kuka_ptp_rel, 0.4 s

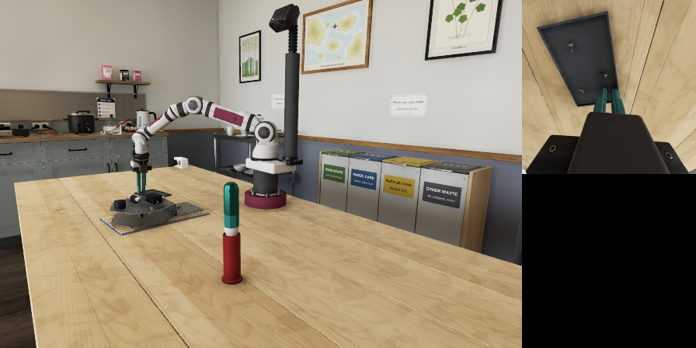R joints 47 65 60 -25 56 -145, 362 -437 20, 0 -19 -98, 100 -3 0, 9. Camera 809 1027 377, -60 -78 -19, -80 61 1

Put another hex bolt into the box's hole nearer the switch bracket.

PTP_REL {A1 -0.11, A2 0.07, A3 0.08, A4 -0.46, A5 -0.34, A6 0.54}
GRIP(3.8)
